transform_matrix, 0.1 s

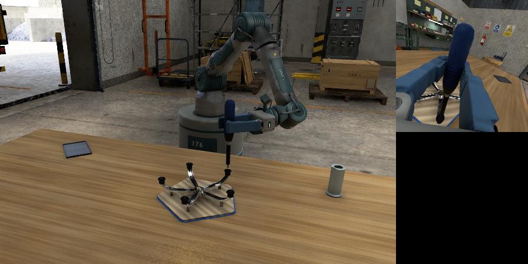R 628 207 974, 63 -78 -1, -78 -63 -1, 28. Base. Camera 1503 407 1265, -90 -28 -34, -31 95 1
matrix: -0.005 -0.775 0.632 0.628 -0.013 -0.632 -0.775 0.207 1.000 -0.012 -0.007 0.974; gripper: 0.028
base: 0.000 0.000 0.000

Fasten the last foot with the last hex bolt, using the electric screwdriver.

matrix: -0.006 -0.770 0.638 0.629 -0.007 -0.638 -0.770 0.210 1.000 -0.009 -0.002 0.971; gripper: 0.000
